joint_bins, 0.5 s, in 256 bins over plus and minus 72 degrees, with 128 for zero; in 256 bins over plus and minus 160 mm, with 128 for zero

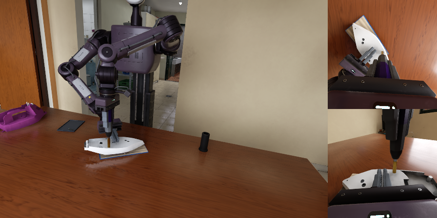R joints 47 24 -105 84 27 -15 -123, 509 113 66, 64 70 -32, 74 -67 0, 5. L joints 105 15 -125 79 -61 19 64, 551 102 163, 0 0 -100, 100 -1 0, 29. Torso joints 762. Base. Camera 1191 495 493, -92 -22 -32, -26 96 8

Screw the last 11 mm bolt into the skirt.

128 128 128 128 128 128 128 17 128 128 128 128 128 128 128 0 128 128 128 128
